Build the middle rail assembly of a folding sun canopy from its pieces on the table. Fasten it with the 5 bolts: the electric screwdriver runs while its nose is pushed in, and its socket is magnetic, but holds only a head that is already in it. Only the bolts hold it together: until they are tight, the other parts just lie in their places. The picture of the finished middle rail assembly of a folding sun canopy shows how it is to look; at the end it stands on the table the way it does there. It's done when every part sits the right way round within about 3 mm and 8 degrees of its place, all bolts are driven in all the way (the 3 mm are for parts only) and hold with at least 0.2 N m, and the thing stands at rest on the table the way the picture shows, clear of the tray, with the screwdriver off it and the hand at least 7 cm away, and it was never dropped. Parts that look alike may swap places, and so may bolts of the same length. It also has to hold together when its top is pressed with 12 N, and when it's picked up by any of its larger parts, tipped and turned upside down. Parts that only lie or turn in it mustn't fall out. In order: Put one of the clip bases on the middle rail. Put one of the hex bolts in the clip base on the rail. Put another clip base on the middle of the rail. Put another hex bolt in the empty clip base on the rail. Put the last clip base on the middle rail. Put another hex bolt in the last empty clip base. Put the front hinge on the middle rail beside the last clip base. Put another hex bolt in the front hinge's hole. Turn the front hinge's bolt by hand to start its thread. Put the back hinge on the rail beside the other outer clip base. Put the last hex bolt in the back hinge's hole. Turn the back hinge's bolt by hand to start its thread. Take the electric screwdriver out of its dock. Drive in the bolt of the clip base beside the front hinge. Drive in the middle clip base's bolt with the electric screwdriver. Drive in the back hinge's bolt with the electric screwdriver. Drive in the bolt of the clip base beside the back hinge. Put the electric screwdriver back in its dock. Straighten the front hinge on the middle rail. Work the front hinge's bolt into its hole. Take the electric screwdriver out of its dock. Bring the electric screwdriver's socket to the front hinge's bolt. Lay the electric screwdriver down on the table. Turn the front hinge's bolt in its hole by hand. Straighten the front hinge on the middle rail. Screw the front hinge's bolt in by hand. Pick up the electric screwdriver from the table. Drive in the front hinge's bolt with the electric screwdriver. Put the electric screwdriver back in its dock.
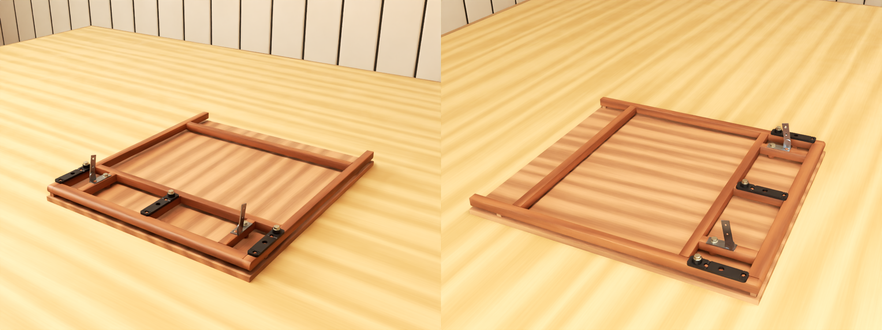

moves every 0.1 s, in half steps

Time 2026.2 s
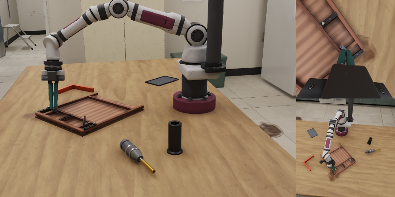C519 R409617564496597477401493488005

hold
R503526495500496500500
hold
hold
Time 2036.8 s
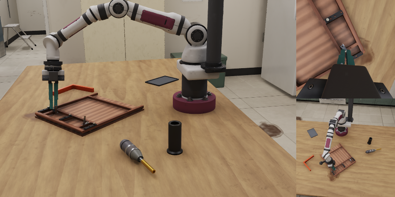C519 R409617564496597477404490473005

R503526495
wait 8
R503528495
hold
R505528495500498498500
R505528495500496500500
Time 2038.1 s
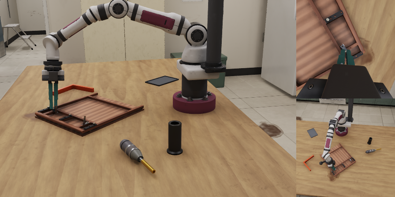C519 R409617564496597477404490473005

hold
hold
R503528495502496498500
hold
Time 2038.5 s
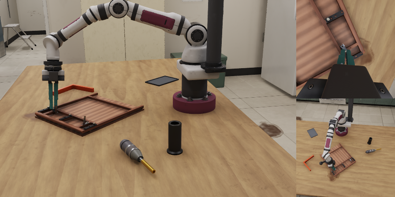C519 R409617564496597478405489471005

hold
R503526495500496500500
hold
hold
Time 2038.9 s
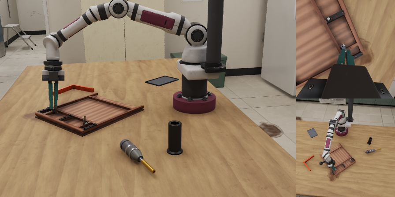C519 R409617564496597477405489470005

R503526495502496498500
hold
R503528495500496500500
R503528495500496500500
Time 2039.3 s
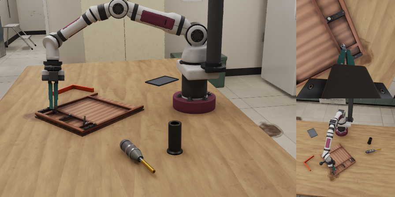C519 R409617564496597477406489468005

hold
hold
R503528495502496500500
hold
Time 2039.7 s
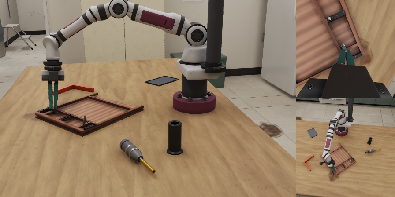C519 R409617563496597478406489467005

R503528495500496500500
hold
R503528495502496500500
hold
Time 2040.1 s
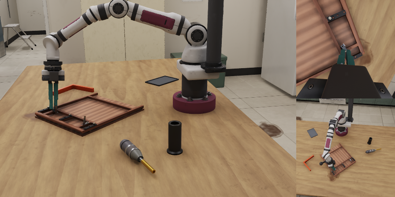C519 R409617563496597478407488466005

R505526495500496498500
R505528495500494498500
hold
hold
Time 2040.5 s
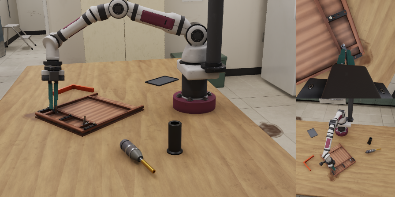C519 R409617563496597477407488464005

R503528495502496500500
hold
R503528495500496500500
R503528495500496500500
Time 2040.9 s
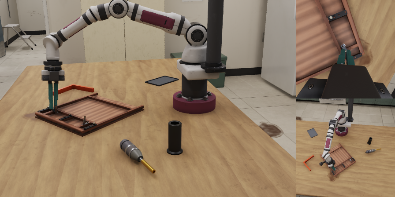C519 R409617563496597477408487463005

hold
R505528495502494498500
hold
hold
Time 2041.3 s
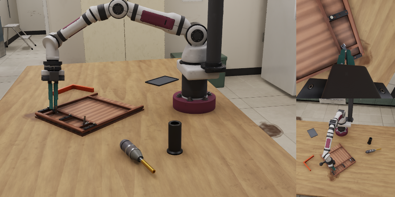C519 R409617563496597478409488461005

R503528495500496500500
hold
R505526495502496500500
R505526495502496500500
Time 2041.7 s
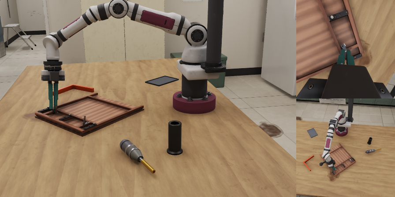C519 R409617563496597478409487460005

hold
R505526495500496498500
R505526495500496498500
R505526495500496498500
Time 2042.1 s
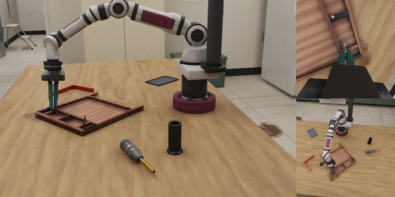C519 R409617563496597477410486459005

R505528495502496498500
R505526495502496498500
R505526497500496498500
R505526497500496498500
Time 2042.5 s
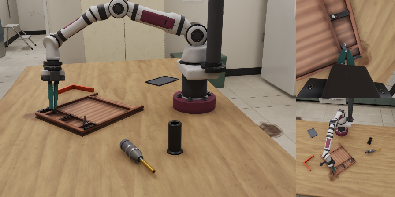C519 R409617563496597477411486457005

hold
R505526495502496500500
hold
R505526495502494498500
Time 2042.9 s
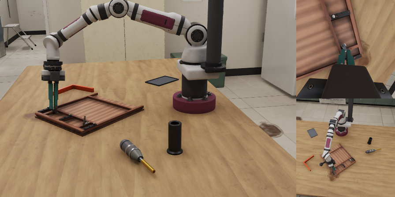C519 R409617563495597478411486456005

hold
R505528497500496498500
R505526497500496500500
hold
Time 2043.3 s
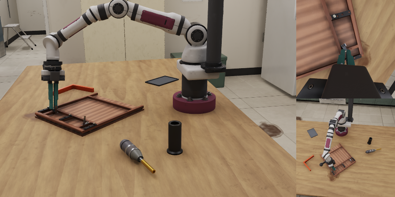C519 R409617563496597477412485455005

R505528497502496498500
R505528497502496498500
R505526497502494500500
hold
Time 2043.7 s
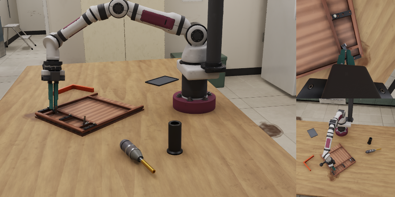C519 R409617563495597477413485453005

hold
R505526495500496498500
hold
R503526495502496498500
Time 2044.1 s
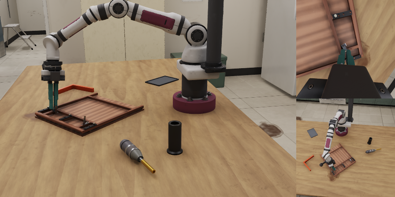C519 R409617563496597477414485452005

R503526495502496498500
hold
R503526495500496500500
hold
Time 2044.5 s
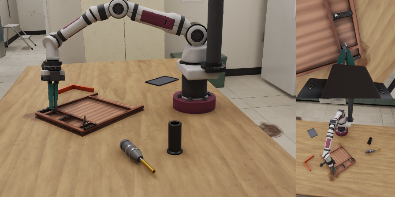C519 R409617563496597478414485451005

R505526495500496500500
hold
R503526495500496500500
R503526495502494498500
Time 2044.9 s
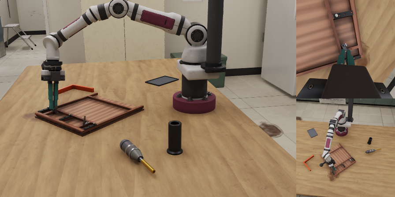C519 R409617563496597477415485450005

hold
R505526497500496500500
R503526497500496500500
hold
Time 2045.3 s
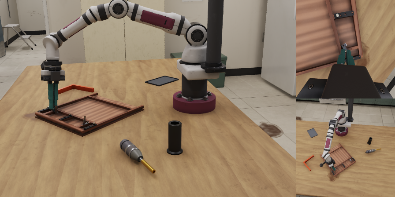C519 R409617563496597477416485448005

hold
R505526497502496500500
R505528495
hold
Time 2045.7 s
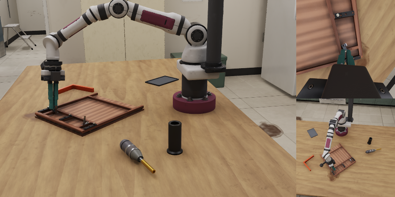C519 R409617563496597478417484447005

hold
hold
hold
R505528495500498498500
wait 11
R505526497500498498509
